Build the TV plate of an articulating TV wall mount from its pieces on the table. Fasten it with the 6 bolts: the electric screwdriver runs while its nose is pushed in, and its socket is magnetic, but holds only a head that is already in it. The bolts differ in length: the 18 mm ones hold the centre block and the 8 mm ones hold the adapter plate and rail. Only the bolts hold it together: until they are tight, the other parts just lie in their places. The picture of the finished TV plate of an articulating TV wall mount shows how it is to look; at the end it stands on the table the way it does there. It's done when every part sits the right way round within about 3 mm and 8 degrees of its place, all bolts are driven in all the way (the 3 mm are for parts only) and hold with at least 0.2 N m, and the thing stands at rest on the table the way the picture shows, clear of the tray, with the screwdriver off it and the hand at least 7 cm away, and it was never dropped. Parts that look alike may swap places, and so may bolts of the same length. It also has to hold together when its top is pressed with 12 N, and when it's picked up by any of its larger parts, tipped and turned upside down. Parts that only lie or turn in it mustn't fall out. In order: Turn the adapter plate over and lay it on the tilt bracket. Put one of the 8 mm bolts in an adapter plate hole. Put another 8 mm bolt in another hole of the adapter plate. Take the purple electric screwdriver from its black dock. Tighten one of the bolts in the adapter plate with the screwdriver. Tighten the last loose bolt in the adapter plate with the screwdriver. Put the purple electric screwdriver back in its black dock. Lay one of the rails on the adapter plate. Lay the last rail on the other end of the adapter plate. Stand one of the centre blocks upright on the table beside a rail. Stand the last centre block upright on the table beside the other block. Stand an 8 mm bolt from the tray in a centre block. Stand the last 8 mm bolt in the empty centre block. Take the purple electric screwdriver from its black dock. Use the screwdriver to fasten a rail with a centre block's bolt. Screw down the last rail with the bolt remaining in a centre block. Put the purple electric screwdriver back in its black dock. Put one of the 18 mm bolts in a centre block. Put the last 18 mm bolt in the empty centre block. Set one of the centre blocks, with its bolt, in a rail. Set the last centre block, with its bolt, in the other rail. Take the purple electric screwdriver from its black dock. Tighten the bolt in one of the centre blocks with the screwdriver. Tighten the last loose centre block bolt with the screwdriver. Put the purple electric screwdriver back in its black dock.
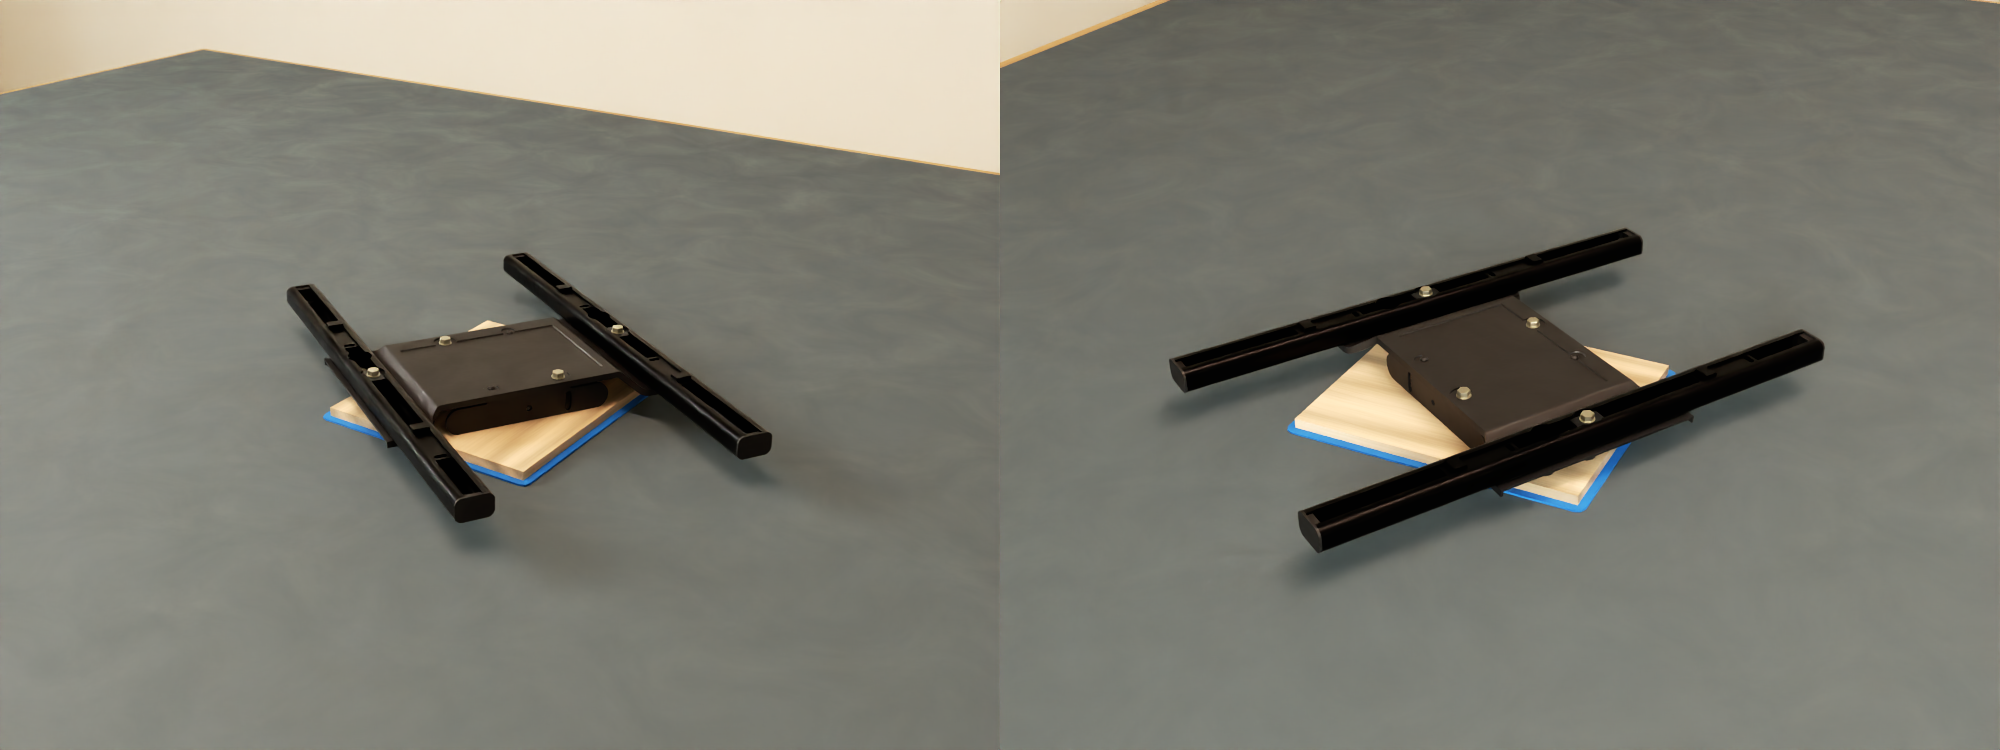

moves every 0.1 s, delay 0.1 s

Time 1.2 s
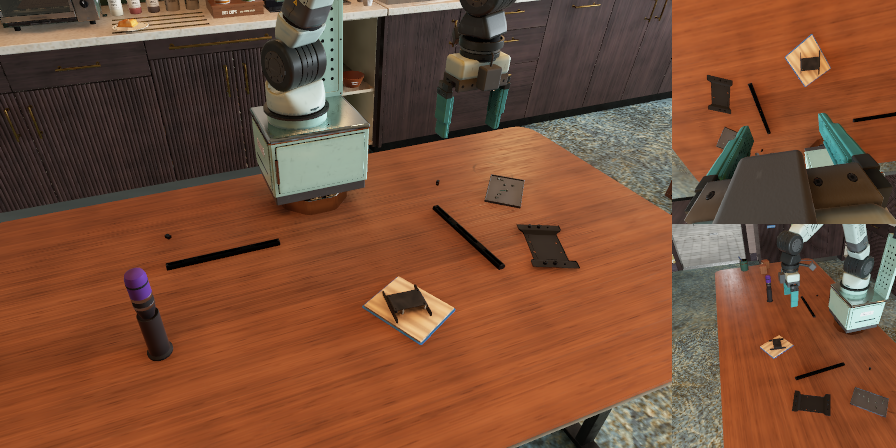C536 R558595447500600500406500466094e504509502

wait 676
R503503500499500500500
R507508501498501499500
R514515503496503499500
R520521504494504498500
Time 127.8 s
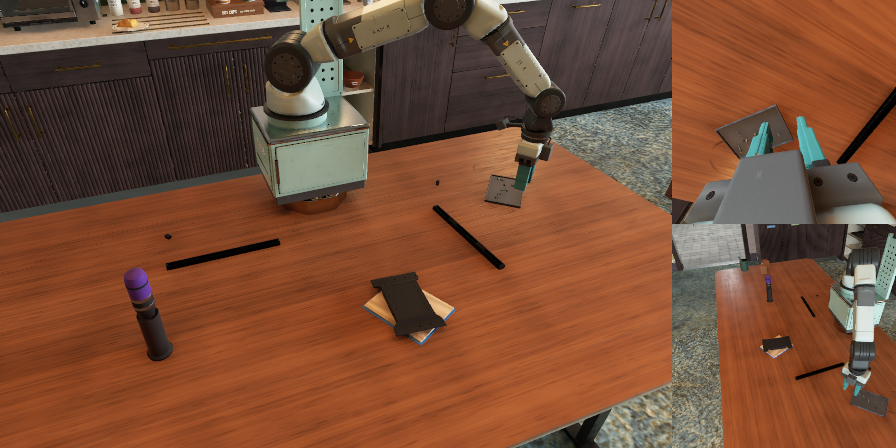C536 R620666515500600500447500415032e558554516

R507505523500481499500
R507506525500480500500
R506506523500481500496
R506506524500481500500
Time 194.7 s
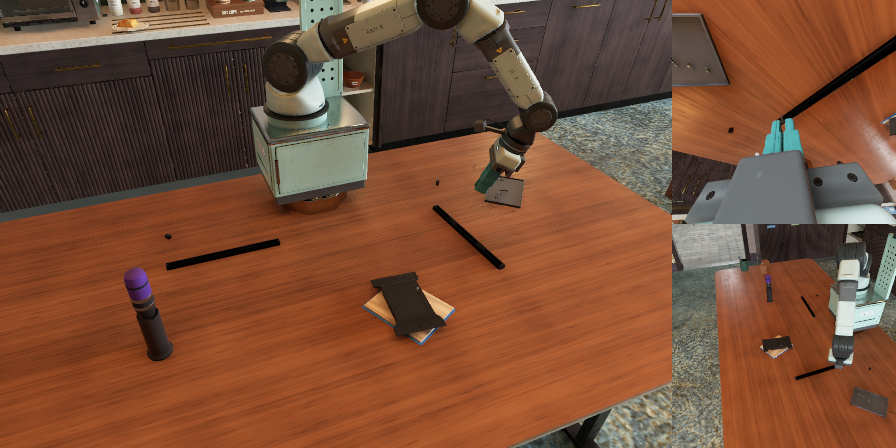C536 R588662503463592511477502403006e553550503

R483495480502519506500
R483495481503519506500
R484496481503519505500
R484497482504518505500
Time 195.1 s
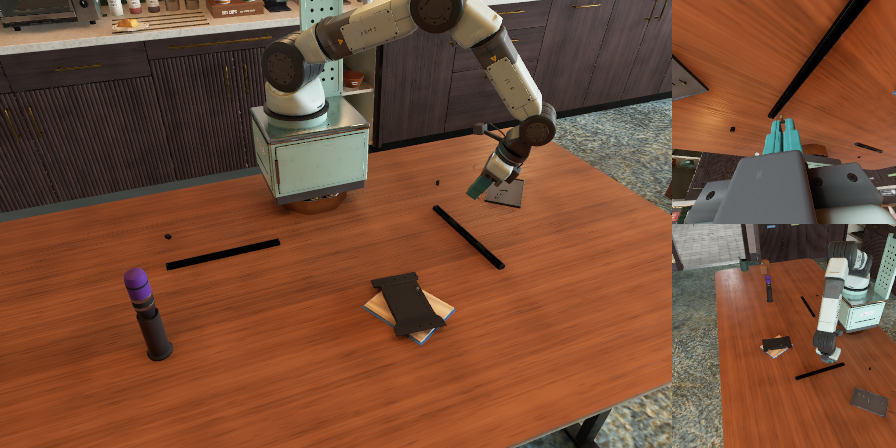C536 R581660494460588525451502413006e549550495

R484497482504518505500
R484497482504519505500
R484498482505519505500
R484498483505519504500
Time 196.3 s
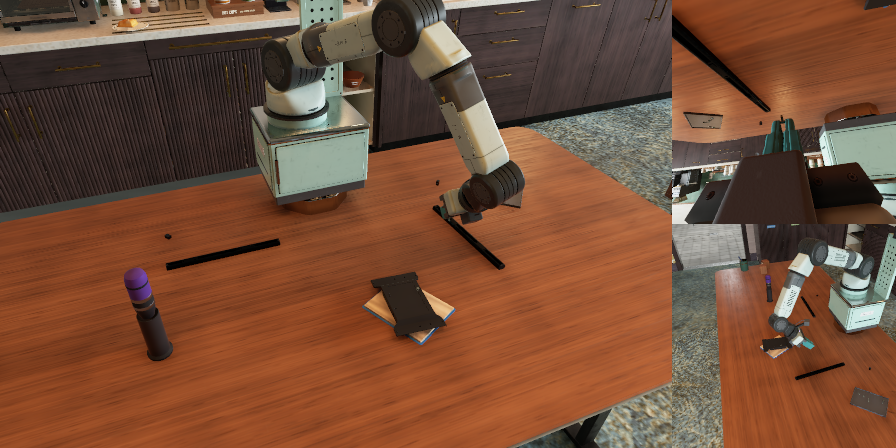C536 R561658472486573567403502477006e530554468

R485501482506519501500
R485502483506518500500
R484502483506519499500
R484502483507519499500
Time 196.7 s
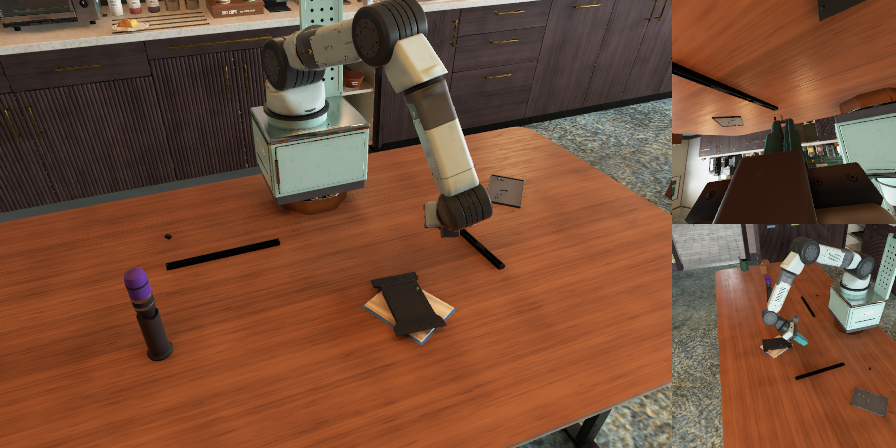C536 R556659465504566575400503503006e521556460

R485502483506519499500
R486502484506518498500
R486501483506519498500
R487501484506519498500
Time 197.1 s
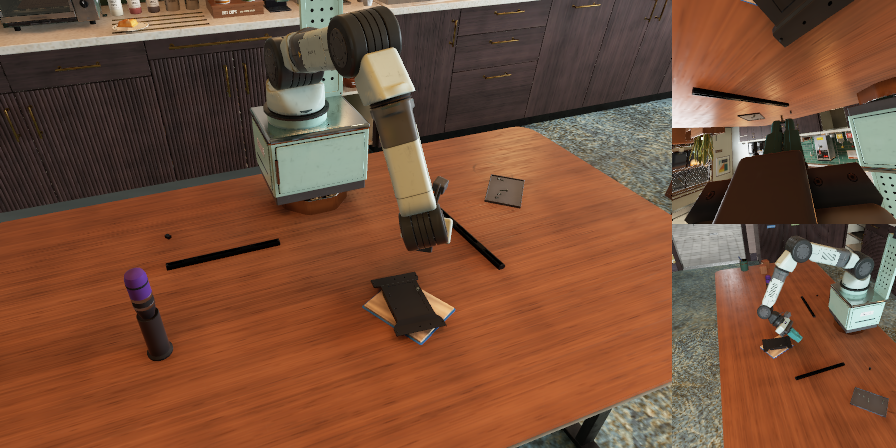C536 R549660458526559576405503530006e510558453

R487502483505519497500
R488503483505519497500
R489504483505519497500
R489504484505518496500
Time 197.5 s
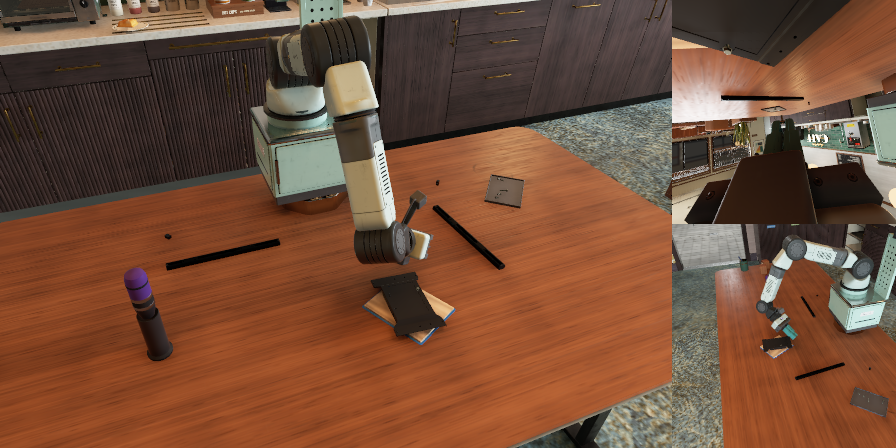C536 R544661451548552571417503555006e498560448

R488504483504519495500
R487504482504519495500
R488504481504519495500
R488505480504519495500
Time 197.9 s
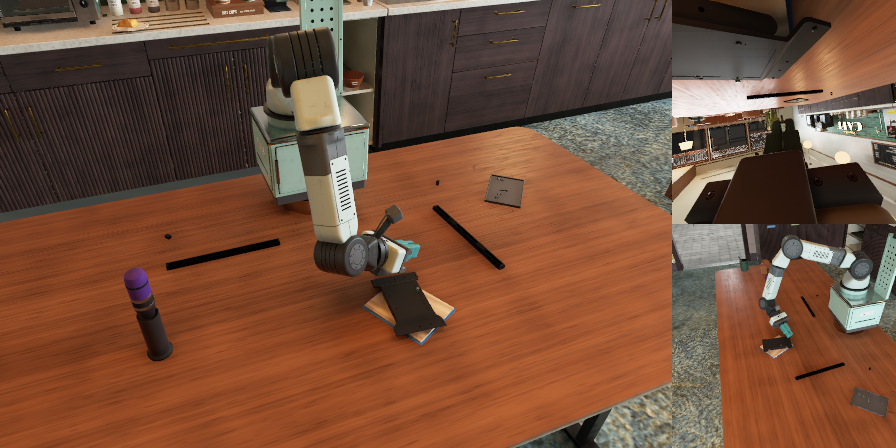C536 R539662444568544558434503575006e486564444

R487504480504519495500
R487504481503519495500e474509497
R487504481503519494500
R488506482503518494500
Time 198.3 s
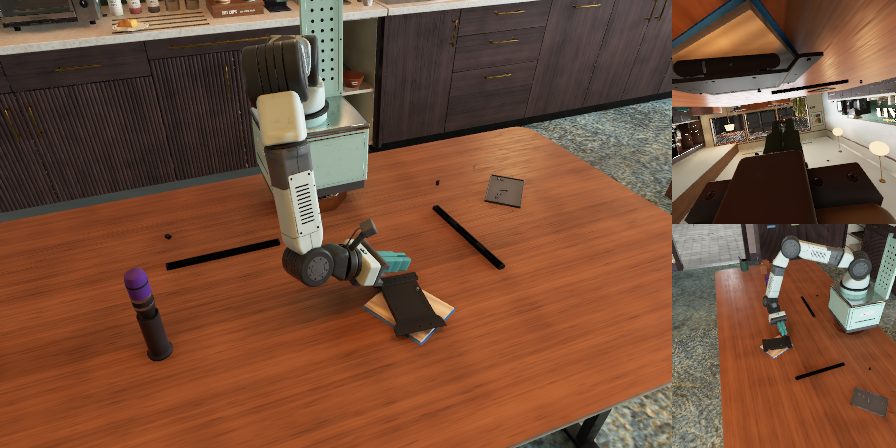C536 R534664436585536539457502590006e474568443

R488509483503517495500
R490513486503514496500
R494516492502509498500
R499514497
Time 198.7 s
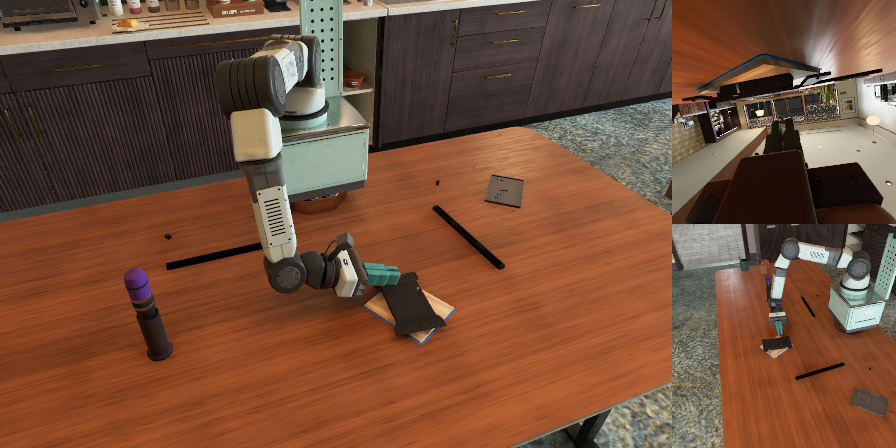C536 R529668429594528519480500598006e464574442

hold
hold
hold
hold
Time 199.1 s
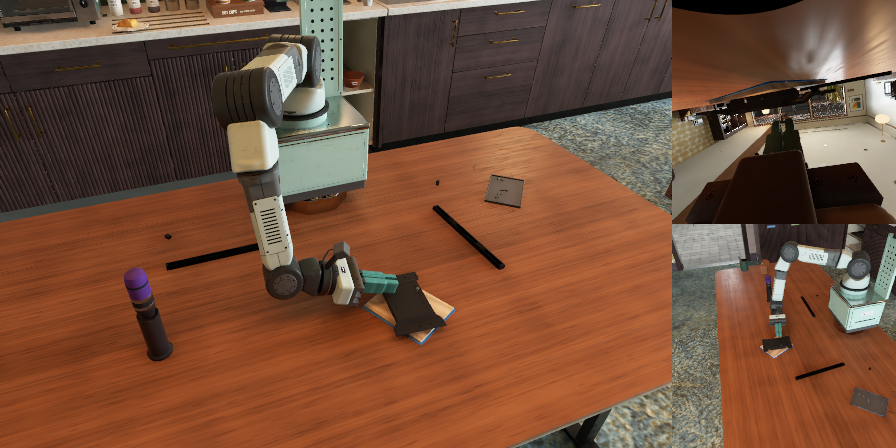C536 R529671428595527517483500598006e463578441

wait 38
R501501498
R502501492
R503501486500500499500
R503501482
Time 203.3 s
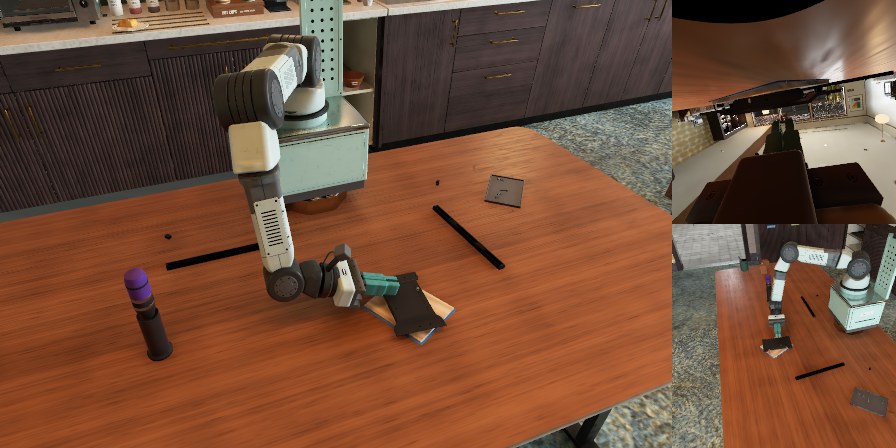C536 R529671426595527517482500598006e463578441

R503502482
R503505486
R502506492
R501504496
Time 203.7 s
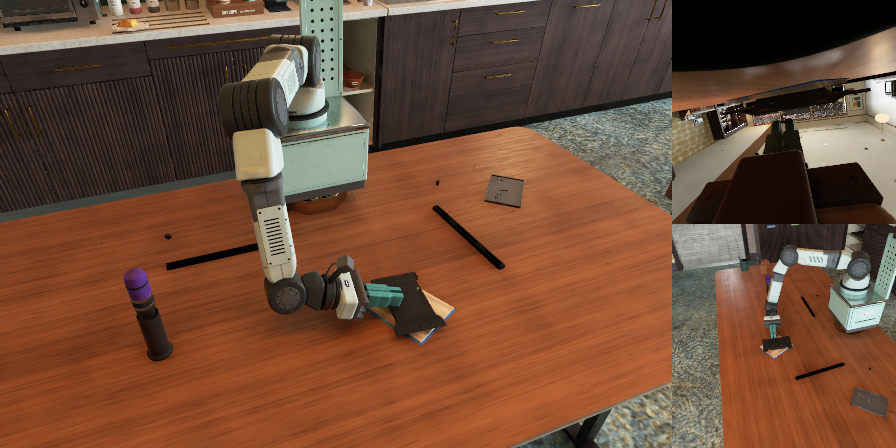C536 R531673420595526517482500598006e465582441

hold
hold
hold
Re494501501
hold
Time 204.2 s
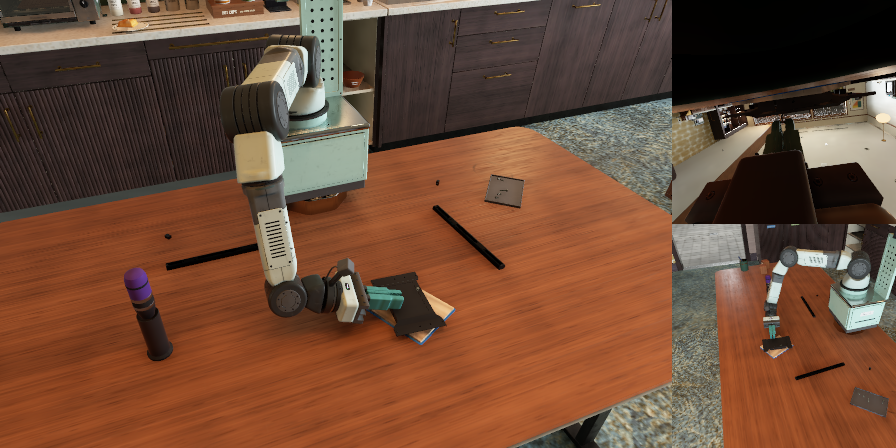C536 R531673419595527517483500598006e465583440

R499501501
R499502500
R499502500501500500500
R499503500
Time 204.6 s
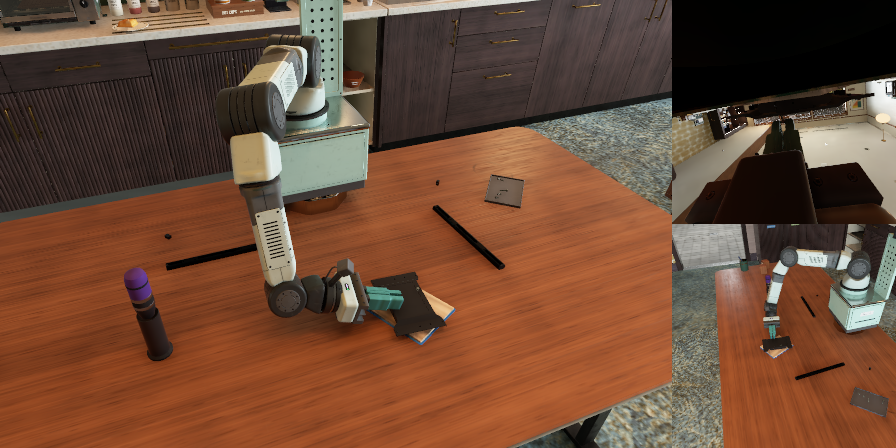C536 R530674419595527517483500598006e464584441

R500503500
R500503500
R500500500
hold
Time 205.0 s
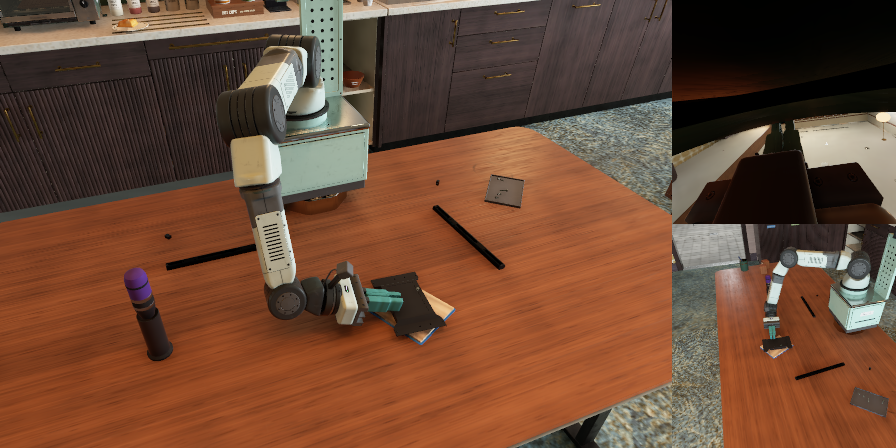C536 R530675419595526517483500598006e464585441

hold
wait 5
R500501500
hold
R501502500
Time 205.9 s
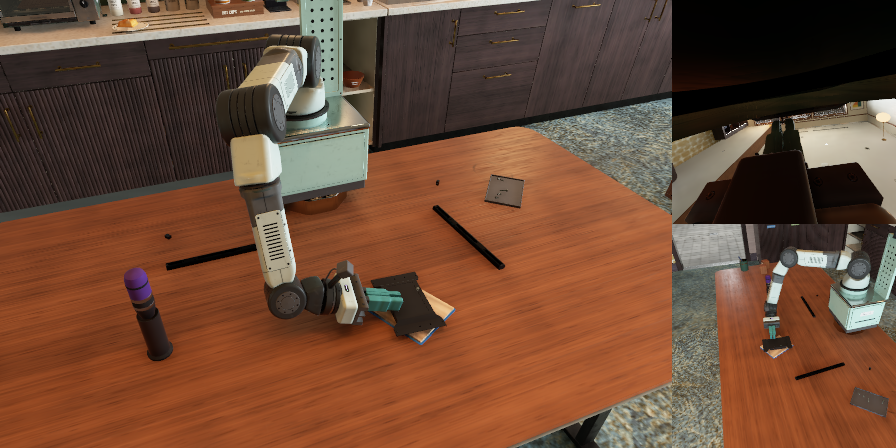C536 R530675419595526517483499598006e464585441

R501502501
hold
R500500502
hold
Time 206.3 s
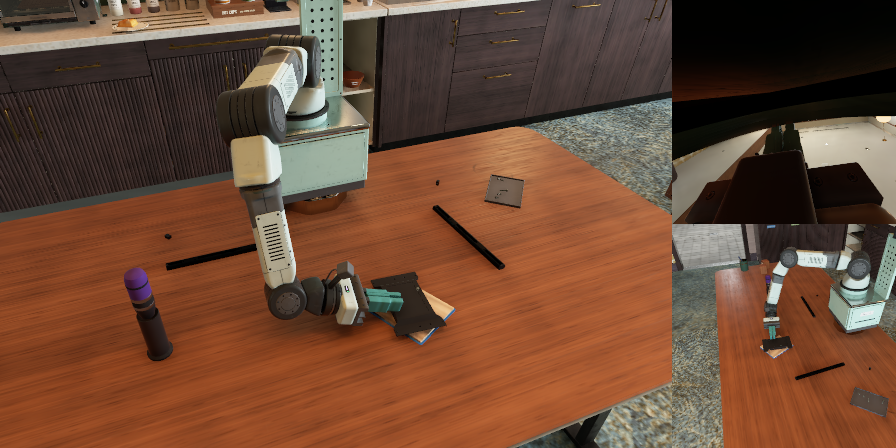C536 R530675419595526517483500599006e464585441

R499501502
hold
R499502501
R499502501
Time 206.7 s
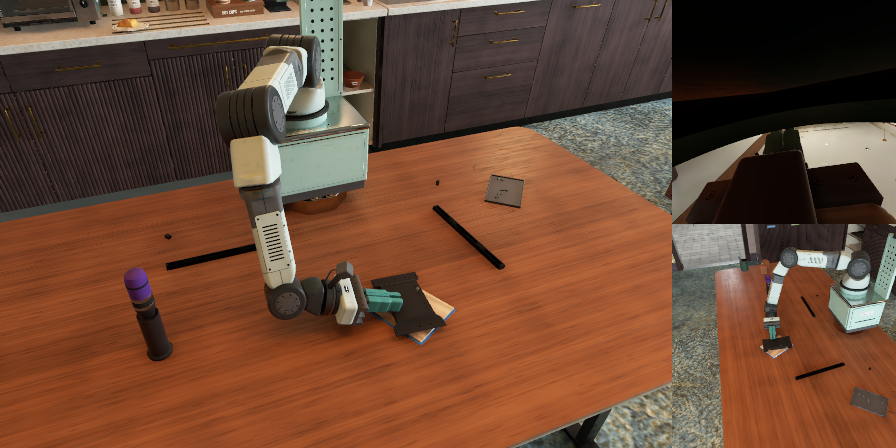C536 R530675419595526516483500599006e463585441

R499501500
R499501500
hold
R500501500
hold
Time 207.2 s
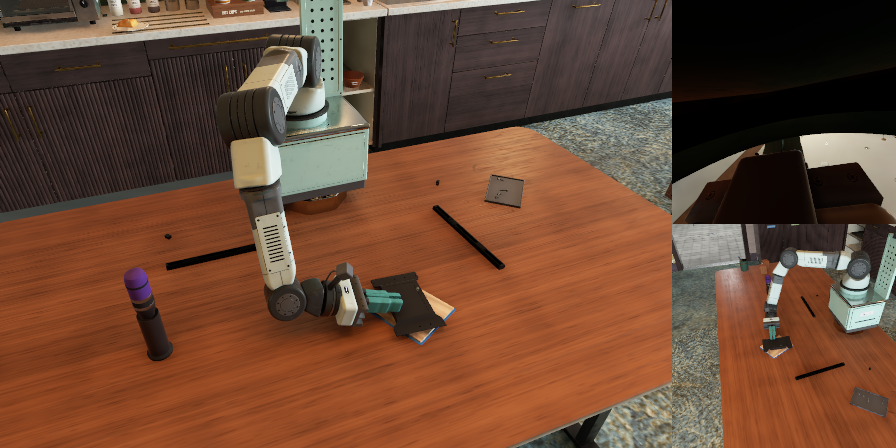C536 R530676419595526517483499598006e464586441

R501501500
R501501500
R501501501
hold
R500501501
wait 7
Re481506503
R500501501500500500514
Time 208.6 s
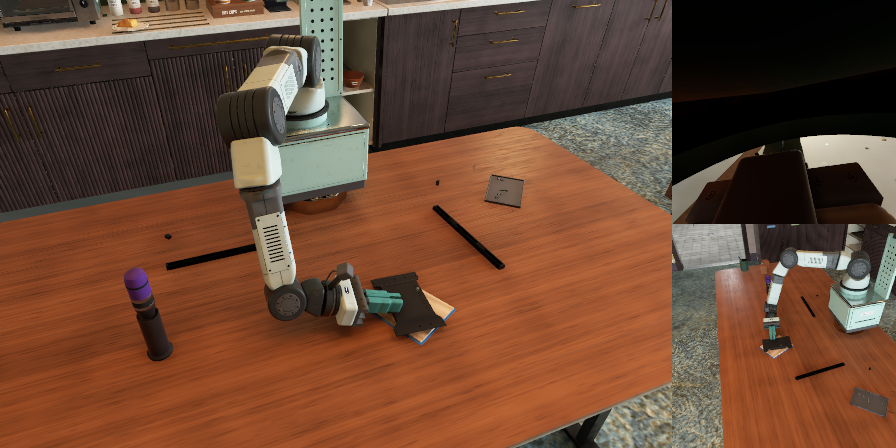C536 R530676419595526517483500598006e464586440

R500501501500500500508
R500501501
hold
hold
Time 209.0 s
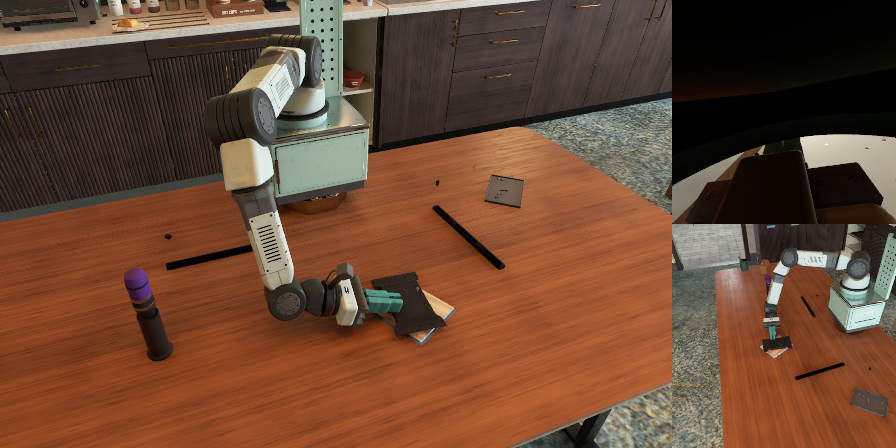C536 R530676419595526517483500598006e459587441

hold
hold
hold
hold
hold
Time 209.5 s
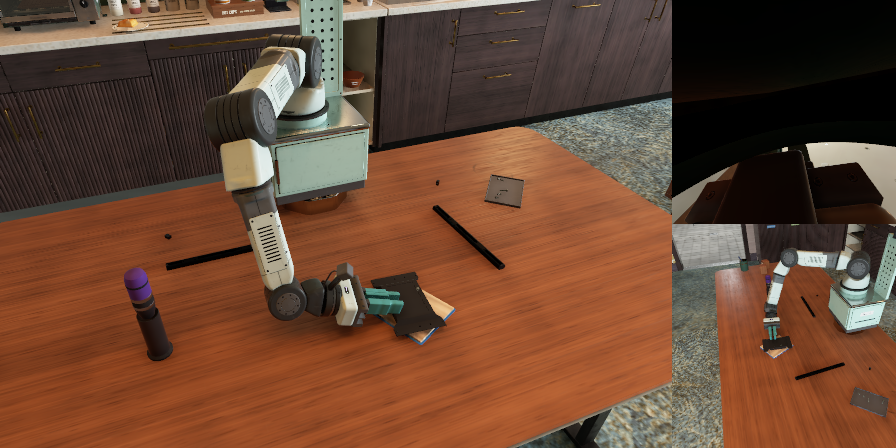C536 R530676419595526517483499598014e459587441

hold
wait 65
R499493500
R498485499500500500504
R494475497499499502500
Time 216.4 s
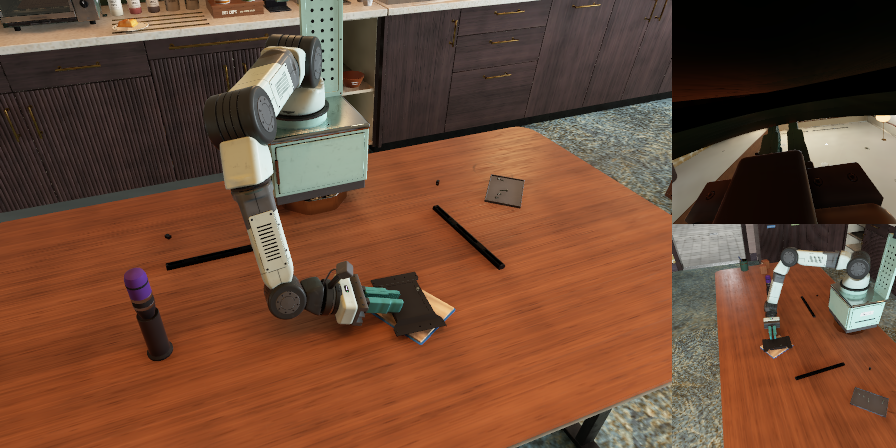C536 R530674419595526517483500598014e459586441

R490468495499498504500
R483460491498497507500
R477456489498496508500
R475453487498496509500
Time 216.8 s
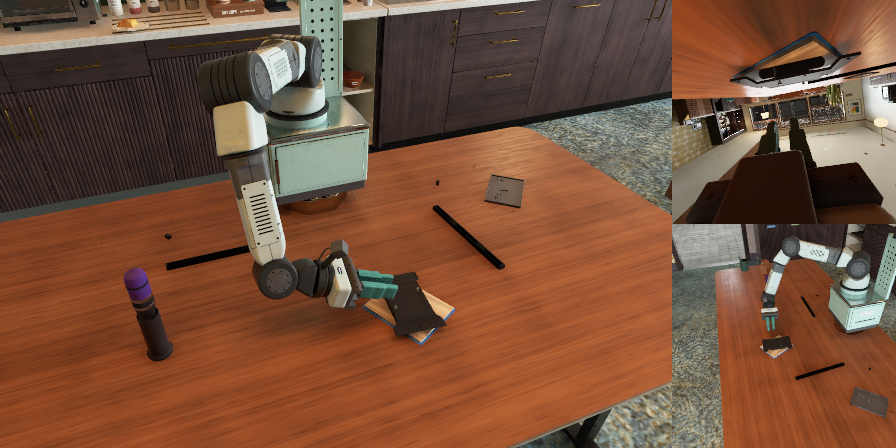C536 R525660416592533519480500598018e458572443

R476456487498496509505
R477455487498496509500
R476457487498496509503
R473456486497495510500
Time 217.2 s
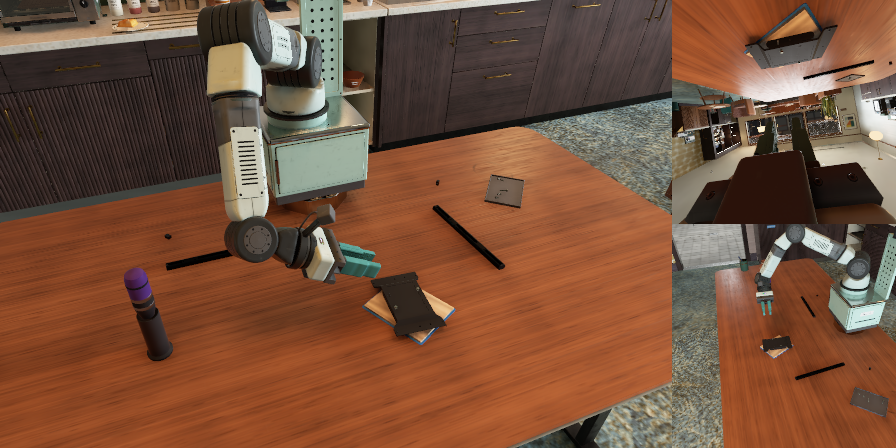C536 R515641411586545522475500597026e459554449

R468460487496495511504
R462468486496494513500
R456476485495494514504
R450484485494493516500
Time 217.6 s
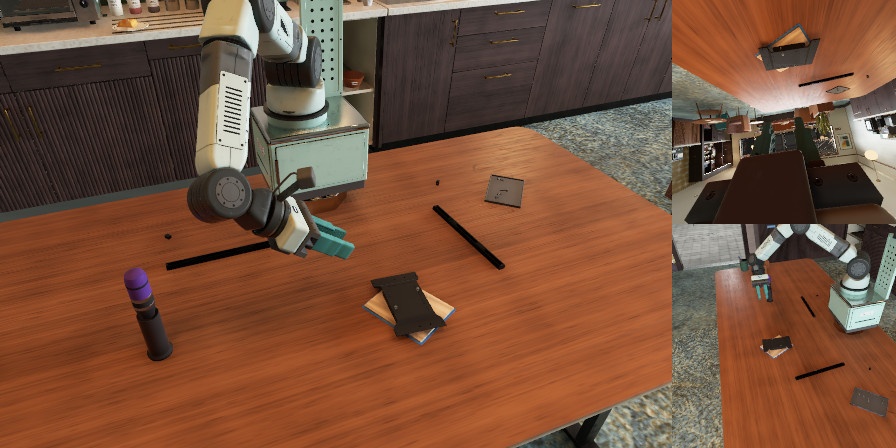C536 R500626405575561525467501595034e461542455

R445490486494493517505
R443496486493493517500
R443500487493493516505
R443502490492492516500
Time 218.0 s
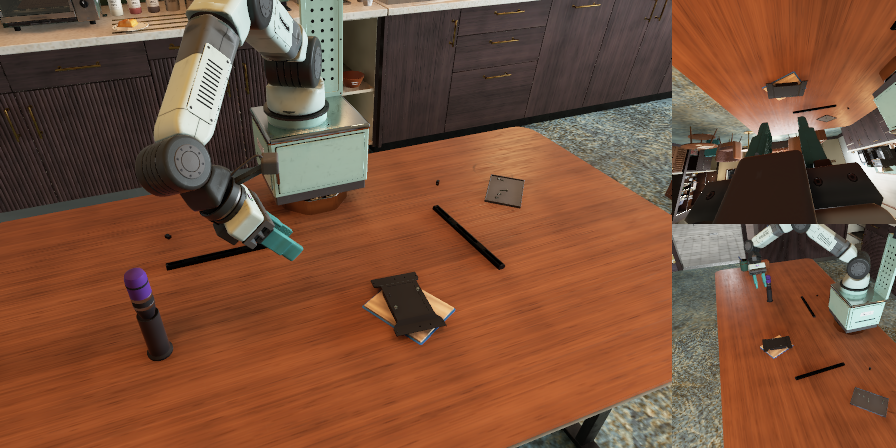C536 R478622399556579525458501591044e460540456

R442504494492493516504
R442504496491493516500
R440505497491493516504
R441505499491493515500
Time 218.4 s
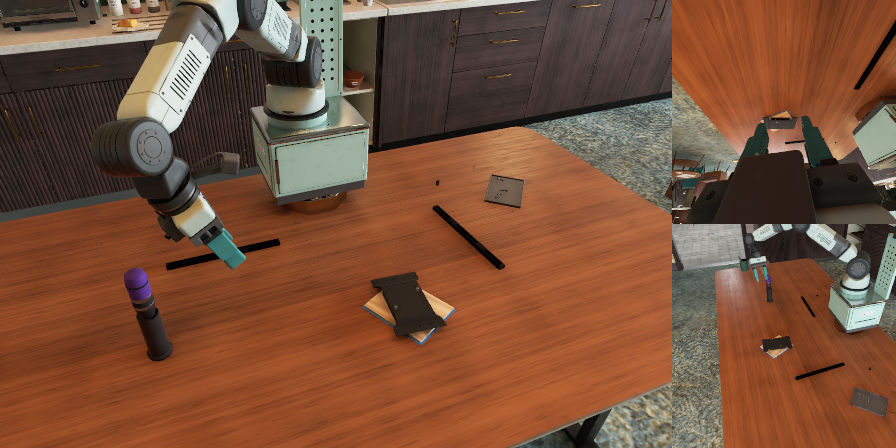C536 R454623396535592519449501586052e458540457

R441505501491493515505
R443504503490493515500
R446504504490494514500
R451503503491494512500
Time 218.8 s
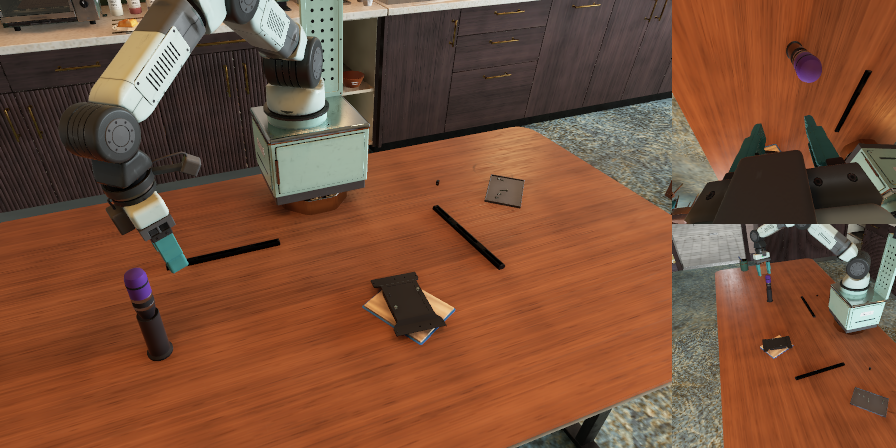C536 R430625397513599509441501580057e454537460

R458503502493495510503
R472505502495497507500
R485508502497499504500
R494506501
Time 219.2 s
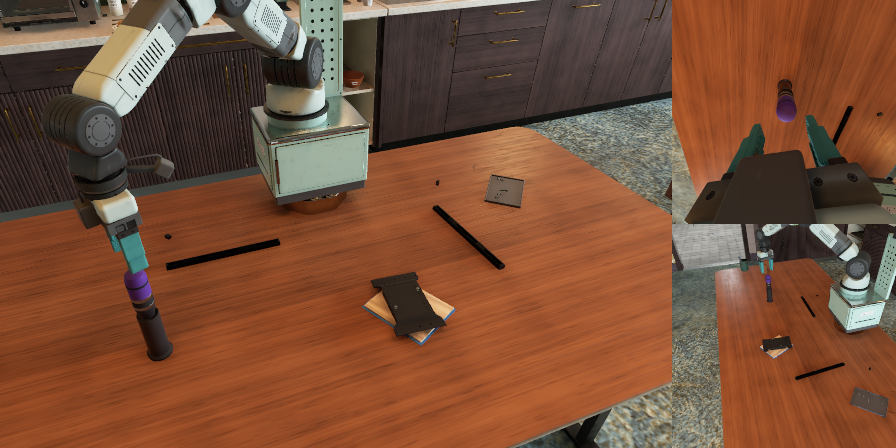C536 R415627398501600500436501577060e451535462

hold
R500500500
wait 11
R500501500
R500506500
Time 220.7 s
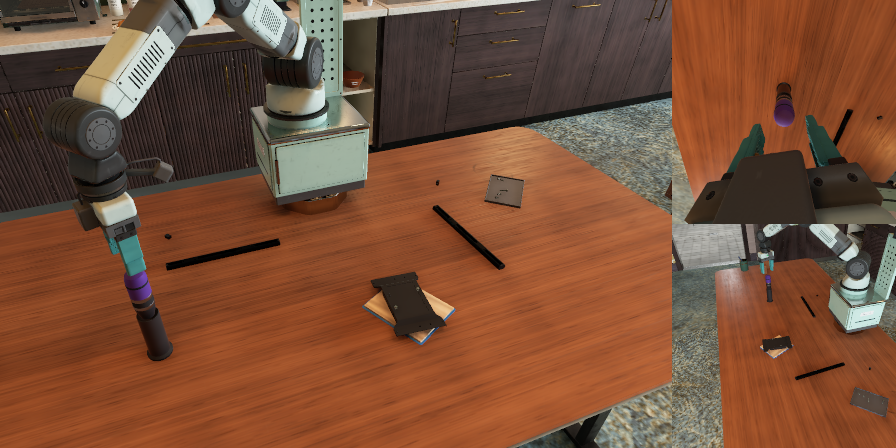C536 R414628398500600499436500577060e451535462

R501513500
R501520500
R501525501500500500503
R501527501
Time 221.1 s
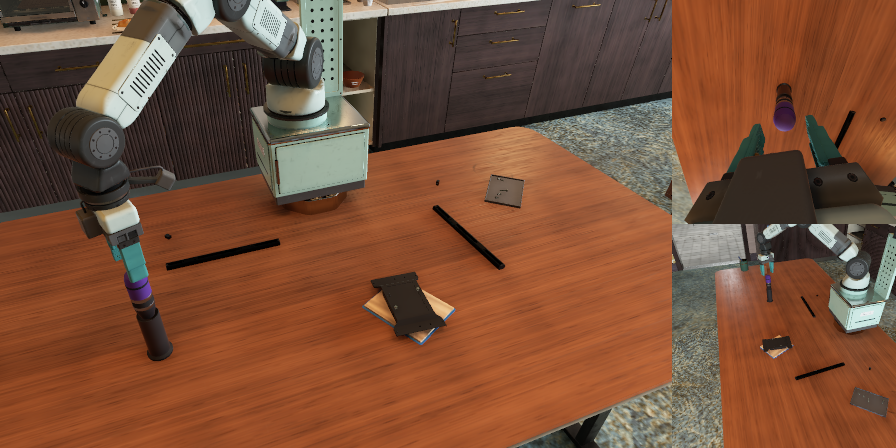C536 R414633398500600500436500577060e450537461

R501528501500500500495
R500528500
R500529500500500500491
R500524500
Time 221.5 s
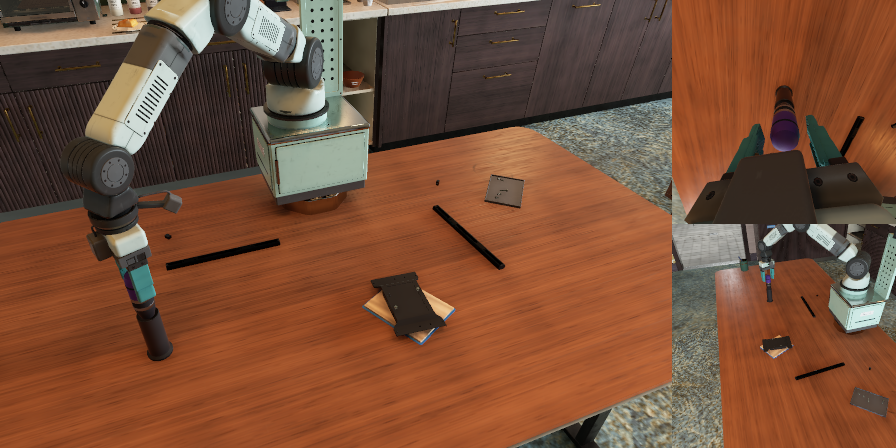C536 R414645398500600500436500577055e449542458

R500517500
R500509500
hold
hold
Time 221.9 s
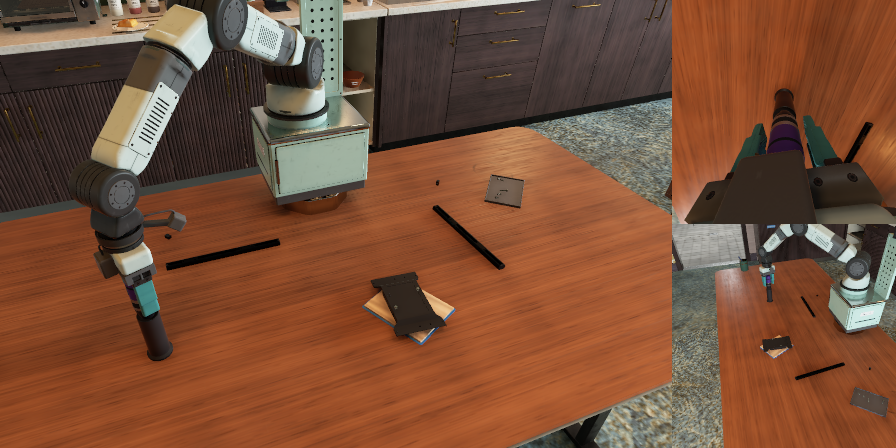C536 R414652398500600500436500577054e448546456

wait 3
R500500500500500500460
R500500500500500500460
R500500500500500500460
R500500500500500500460
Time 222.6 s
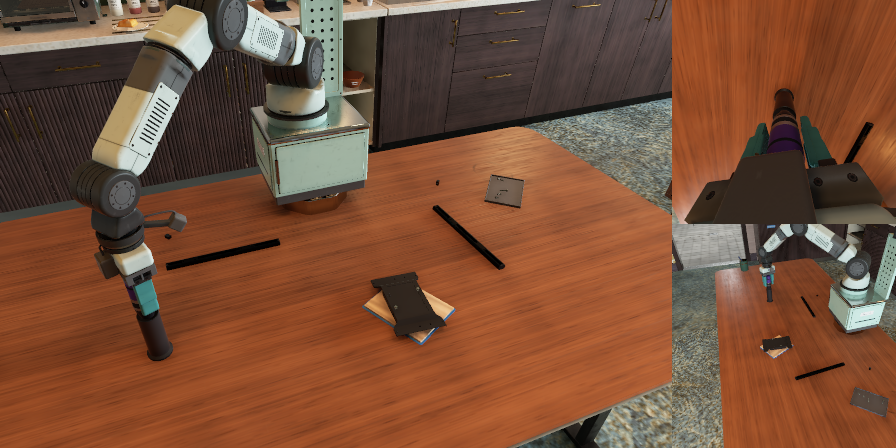C536 R414652398500600500436500577039e448546456

R500500499500500500490
R500500499500500500490
R500500499500500500490
hold
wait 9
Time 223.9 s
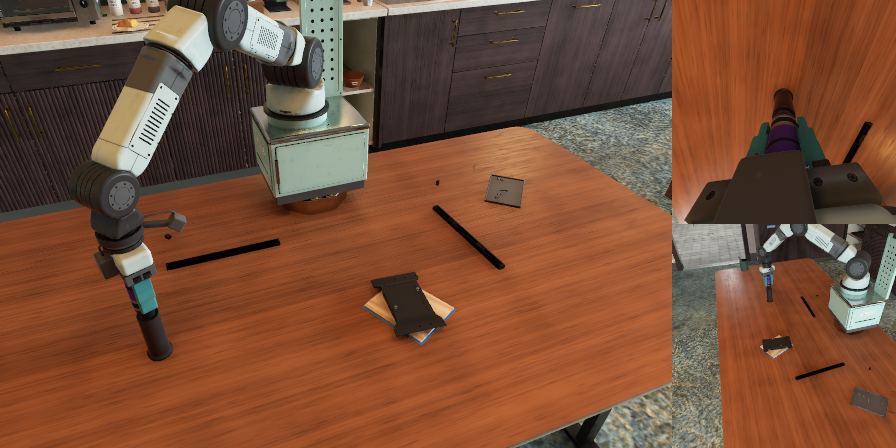C536 R414652398500600500436500577037e448546456

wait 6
R500499500
R500492500
R500483500
R500472500
R499463500
R498457499
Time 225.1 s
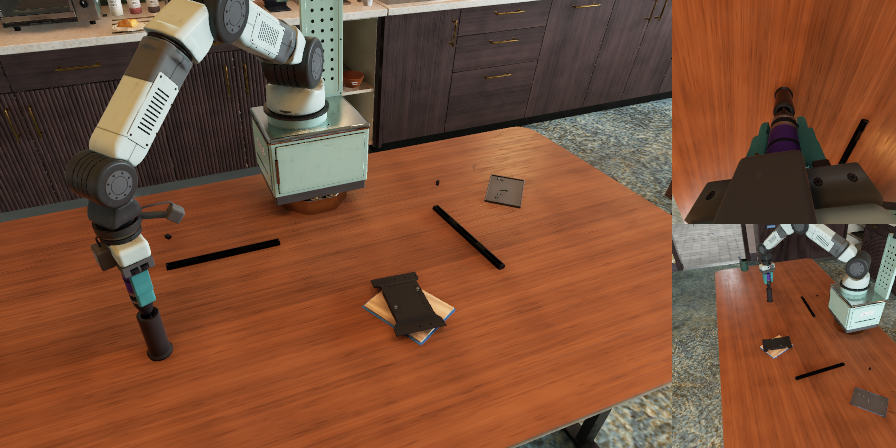C536 R414646398500600500436500577037e449543457

R499455499
R503454499500499500500
R510458499500497500500
R525473497500492500500
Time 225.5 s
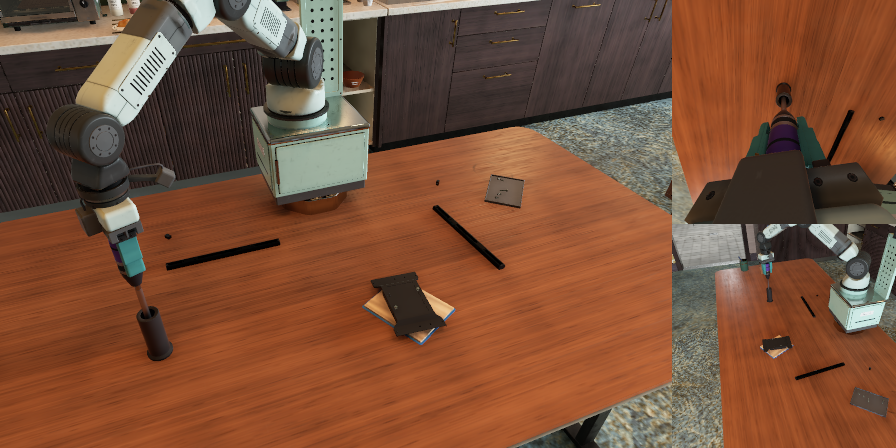C536 R414628398500600500435500576037e451535462

R541488494500488500500
R553500493500485500500
R555503493500484500500
R553505494500484499500
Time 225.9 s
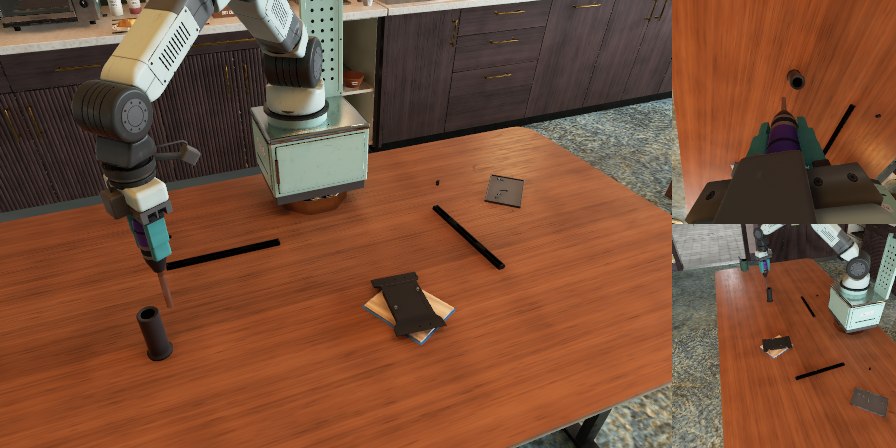C536 R429622396500600499425500566037e459530465

R554505495500483499500
R553504499500484500500
R554504501499484500500
R553505504500484500500
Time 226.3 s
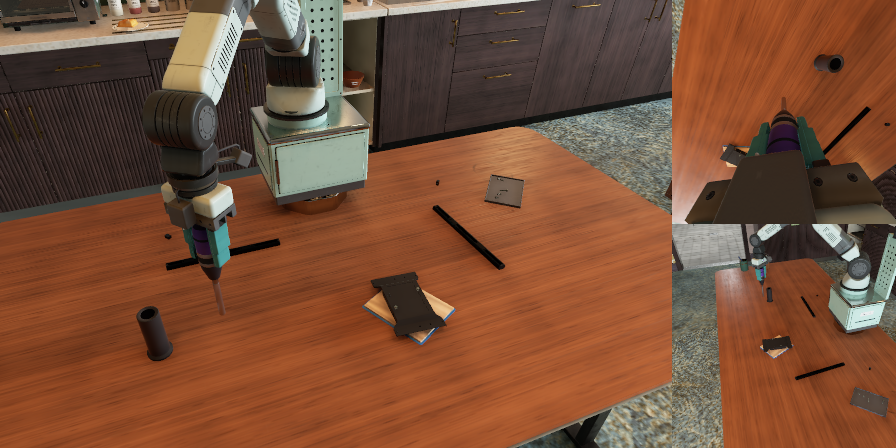C536 R452624395500600500411500546037e468527465

R553505506500483500500
R553504507500483500500
R553505508500483499500
R552505511500483499500
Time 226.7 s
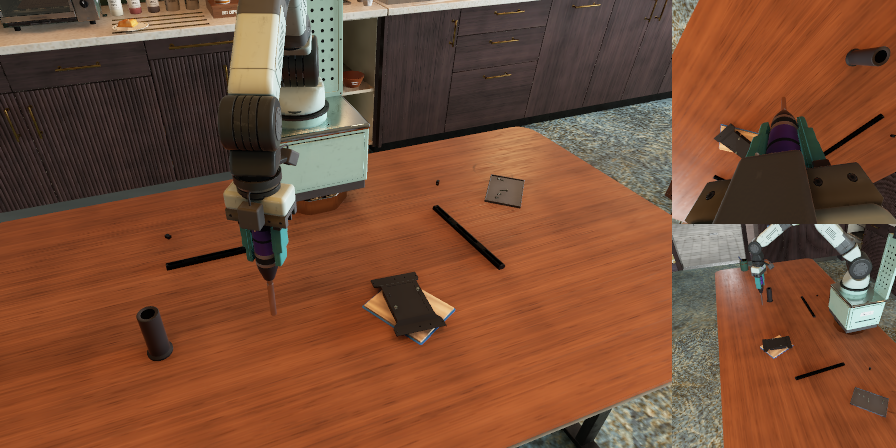C536 R474627397500600499403500524037e476525467

R551505512500483500500
R552504515500483500500
R551504517500483500500
R549504519500483500500
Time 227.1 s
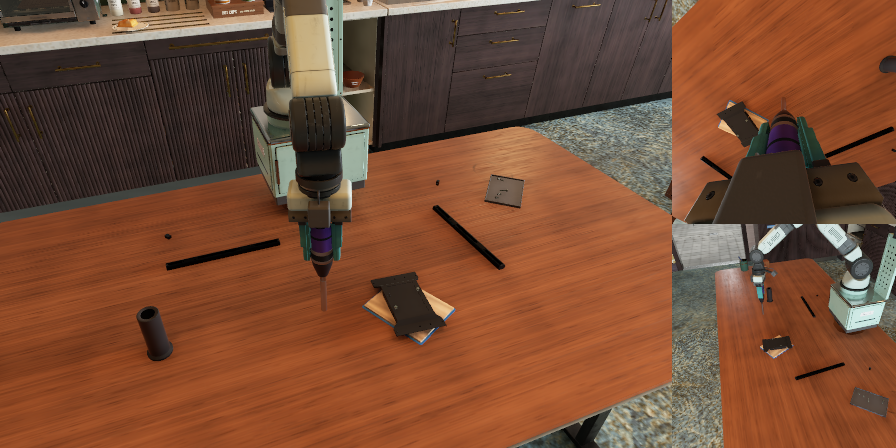C536 R495629402501600499400501499037e485524469

R547506521500482500500
R546506523500482499500
R544506525500483500500
R538504522500485500500
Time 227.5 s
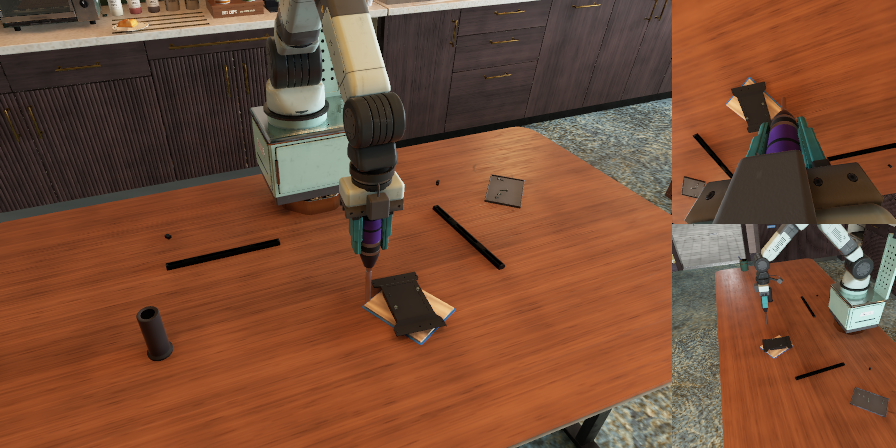C536 R515632411501600499403501474037e492523471

R531504518500488500500
R519507511500493500500
R510510506500496500500
R503508502
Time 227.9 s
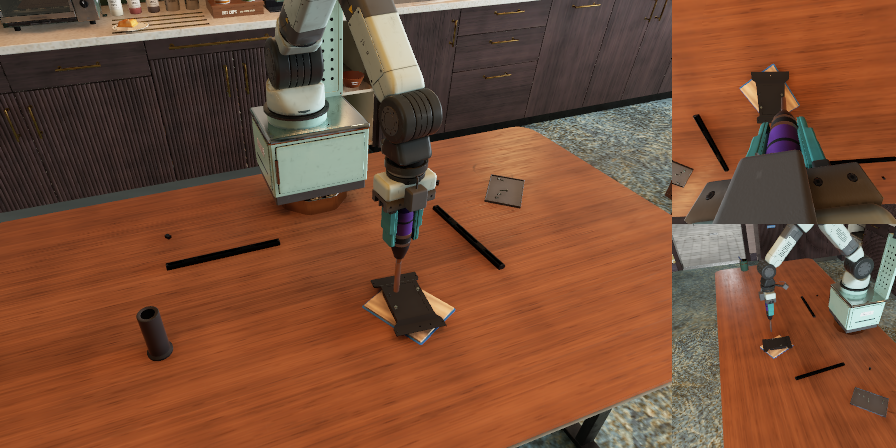C536 R528634418501600499409500458037e498523473

hold
hold
R500498500
hold
hold
